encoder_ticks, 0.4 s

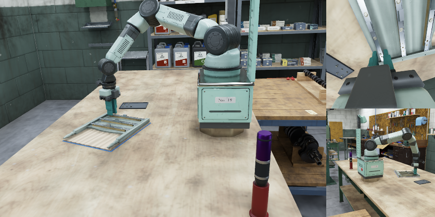R joints 32 68 37 91 -57 42 -120, 519 -99 801, 0 0 -100, 46 89 0, 19. Camera 81 1213 1284, 13 -93 -33, -99 -12 -5
2416,2818,2473,3084,1403,2529,678,19

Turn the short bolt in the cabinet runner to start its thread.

2417,2818,2473,3084,1403,2528,677,15
